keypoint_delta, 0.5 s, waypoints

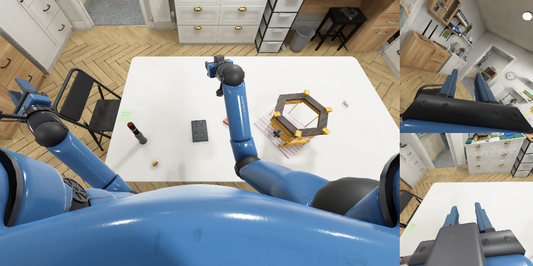R 56 505 583, -23 50 84, 97 0 26, 40. L -588 408 359, -70 -8 71, 64 -50 58, 40. Base. Head 0 64. Camera 901, 0 90 44, 100 0 0

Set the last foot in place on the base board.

R499576499500500500500499501 L500575500499500500499500500 B500500500 E501500
